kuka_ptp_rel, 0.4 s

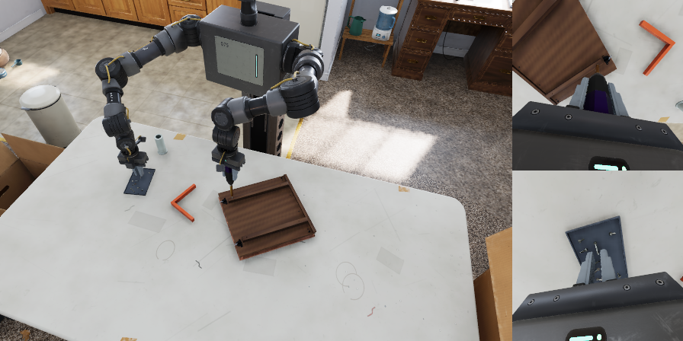R joints 78 32 -101 79 -72 -7 118, 558 -286 34, -1 0 -100, -32 95 0, 12. L joints 109 19 -117 106 -65 12 -5, 505 154 206, 0 0 -100, -1 -100 0, 33. Torso joints 746. Base. Camera 1174 589 1166, -58 -28 -76, -45 89 1

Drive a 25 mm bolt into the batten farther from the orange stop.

R: PTP_REL {A1 -0.02, A2 -0.08, A3 -0.03, A4 -0.23, A5 0.03, A6 0.07, A7 -0.12}
R: GRIP(10.0)
L: PTP_REL {A1 -0.96, A2 -0.15, A3 -0.28, A4 -0.25, A5 0.35, A6 -0.92, A7 -0.09}
L: GRIP(0.3)
